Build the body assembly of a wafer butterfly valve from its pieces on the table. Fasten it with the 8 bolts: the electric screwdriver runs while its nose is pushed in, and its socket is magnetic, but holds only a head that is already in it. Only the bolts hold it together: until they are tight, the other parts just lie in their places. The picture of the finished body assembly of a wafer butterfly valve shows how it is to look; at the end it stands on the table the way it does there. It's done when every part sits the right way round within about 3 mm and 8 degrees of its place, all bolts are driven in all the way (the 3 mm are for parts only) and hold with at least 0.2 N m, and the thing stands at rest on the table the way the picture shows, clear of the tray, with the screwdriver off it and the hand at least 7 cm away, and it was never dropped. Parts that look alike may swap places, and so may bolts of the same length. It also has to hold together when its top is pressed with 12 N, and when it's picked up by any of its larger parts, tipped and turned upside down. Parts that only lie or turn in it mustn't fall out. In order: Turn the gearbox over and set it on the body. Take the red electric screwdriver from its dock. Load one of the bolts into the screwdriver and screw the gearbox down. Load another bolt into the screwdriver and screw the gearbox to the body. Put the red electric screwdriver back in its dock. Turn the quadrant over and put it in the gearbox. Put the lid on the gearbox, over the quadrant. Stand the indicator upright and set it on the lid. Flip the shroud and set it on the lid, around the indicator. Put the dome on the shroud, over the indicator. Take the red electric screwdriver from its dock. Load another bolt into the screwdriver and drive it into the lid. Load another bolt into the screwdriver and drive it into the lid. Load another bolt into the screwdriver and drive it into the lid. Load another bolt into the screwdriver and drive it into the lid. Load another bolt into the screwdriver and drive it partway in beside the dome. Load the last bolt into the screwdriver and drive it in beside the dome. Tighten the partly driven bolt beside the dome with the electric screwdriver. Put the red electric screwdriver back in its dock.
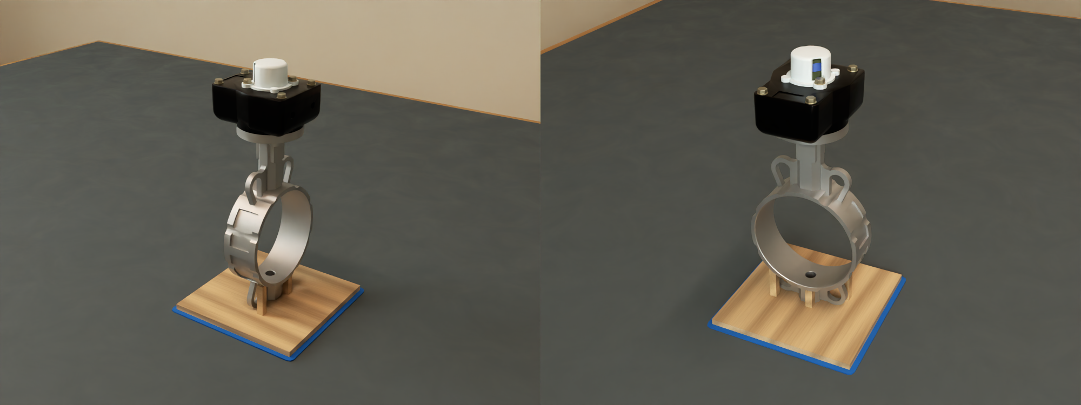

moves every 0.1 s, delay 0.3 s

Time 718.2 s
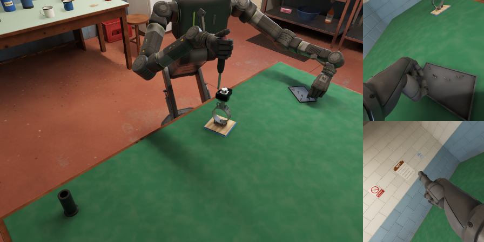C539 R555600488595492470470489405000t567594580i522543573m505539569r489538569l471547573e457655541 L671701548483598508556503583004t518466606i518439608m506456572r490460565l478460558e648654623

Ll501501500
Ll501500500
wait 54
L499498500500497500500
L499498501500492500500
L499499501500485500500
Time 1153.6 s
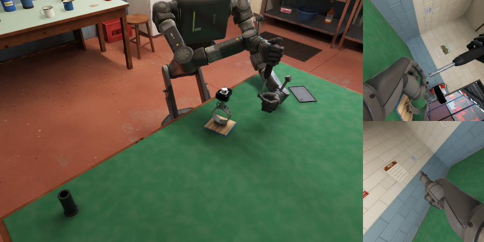C539 R605611491585498447447487416000t566595580i522538568m505535563r489534563l471546573e505643540 L587667496408467479477503597000t517460606i519447608m506456568r490458561l479460555e613678607

R497500501
R497501501
R498502501
R499501501
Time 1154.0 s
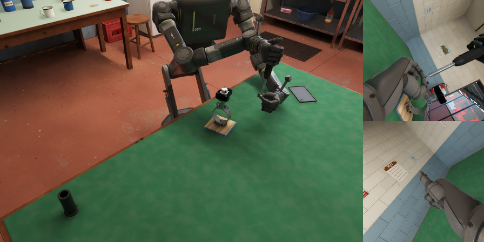C539 R605611491585498447447487416000t566595580i522538568m505535563r489534563l471546573e505643540 L587667496408467479477503597000t518459606i519446608m506456568r490458561l479460555e613678607

R499501501
hold
R499499501
hold
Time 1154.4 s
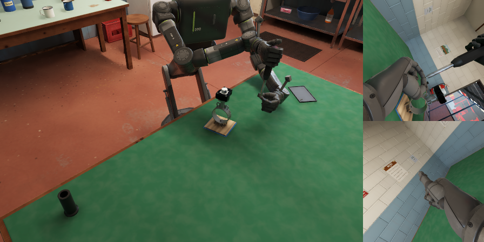C539 R605612491585498447447487416000t566595580i522538568m505535563r489534563l471546573e505644541 L587667496408467479477503597000t518459606i519446608m506456568r490458561l479460555e613678607

Lt500498499
R498499502
hold
R497499501
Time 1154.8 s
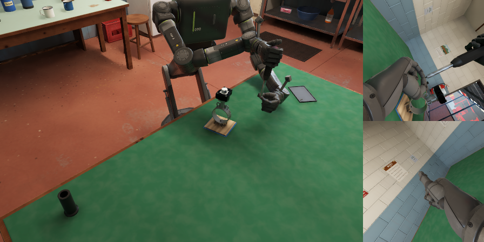C539 R605613491585498447447487416000t566595580i522538568m505535563r489534563l471546573e505645541 L587667496408467479477503597000t518459606i519446608m506456568r490458561l479460555e613678607

R498498499
hold
R499499500
hold
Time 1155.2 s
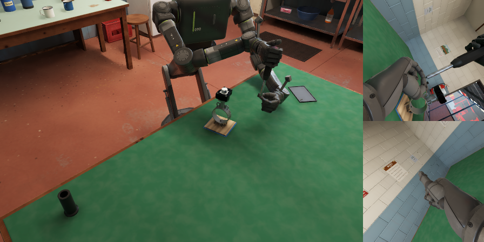C539 R605613491585498447447487416000t566595580i522538568m505535563r489534563l471546573e505645541 L587667496408467479477503597000t518459606i519446608m506456568r490458561l479460555e613678607

R499499502
R499499502
R499500501
hold
